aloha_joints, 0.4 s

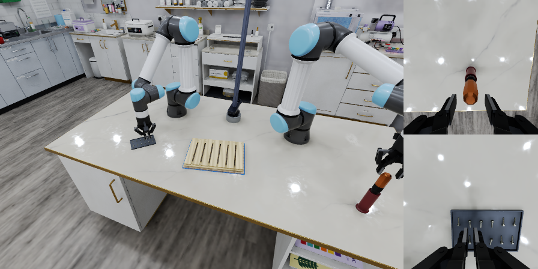R joints -21 -1 140 139 90 115, 435 -418 50, 0 0 -100, 70 -72 0, 9. L joints -49 3 104 107 90 -50, 487 706 232, 0 -1 -100, 2 100 -1, 50. Camera 1223 292 805, -73 -32 -60, -39 92 -3
[-0.857, 0.049, 1.819, 1.868, 1.568, -0.880, 0.59, -0.358, -0.015, 2.444, 2.427, 1.573, 2.014, 0.10]

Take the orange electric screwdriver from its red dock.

[-0.850, 0.072, 1.865, 1.937, 1.581, -0.879, 0.59, -0.358, -0.015, 2.444, 2.427, 1.573, 2.014, 0.11]
